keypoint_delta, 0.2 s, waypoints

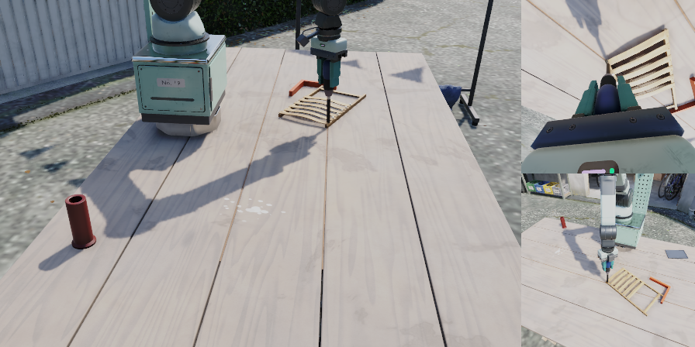R 193 490 1436, 5 100 0, -66 4 75, 34. Camera 634, 0 48 88, 100 0 0

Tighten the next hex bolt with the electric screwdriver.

R500503500475502526520499474
